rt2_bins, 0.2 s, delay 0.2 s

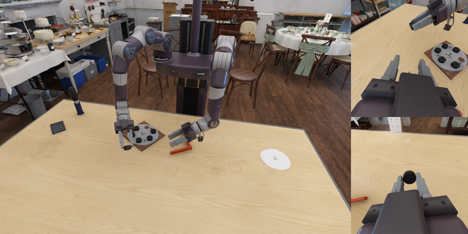R 586 -236 133, 76 39 -52, 46 -89 2, 35. L 518 -25 144, 36 -83 -43, -93 -34 -13, 52. Base. Camera 1168 115 782, -79 -15 -59, -20 98 2

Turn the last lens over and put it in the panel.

0 110 164 133 151 126 158 183 104 141 133 95 167 116 113 128 128 128
